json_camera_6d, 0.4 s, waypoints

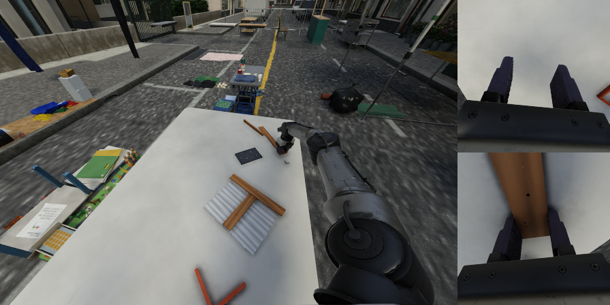R 341 -12 974, 0 71 70, 95 -23 23, 37. L -407 453 157, -23 58 78, 54 -59 60, 52. Base. Head -57 45. Camera 696, 0 -71 -71
{"right": {"position": [0.341, -0.012, 0.974], "rotation": [-0.326, -0.662, 0.675, 0.946, -0.230, 0.230], "gripper": 0.037}, "left": {"position": [-0.407, 0.453, 0.157], "rotation": [-0.809, -0.558, 0.183, 0.542, -0.590, 0.598], "gripper": 0.052}, "base": [0.000, 0.000, 0.000], "head": [-0.995, 0.784]}

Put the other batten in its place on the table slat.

{"right": {"position": [0.332, -0.013, 0.973], "rotation": [-0.399, -0.636, 0.660, 0.917, -0.279, 0.286], "gripper": 0.028}, "left": {"position": [-0.407, 0.453, 0.157], "rotation": [-0.809, -0.558, 0.183, 0.542, -0.590, 0.598], "gripper": 0.052}, "base": [0.000, 0.000, 0.000], "head": [-0.994, 0.785]}
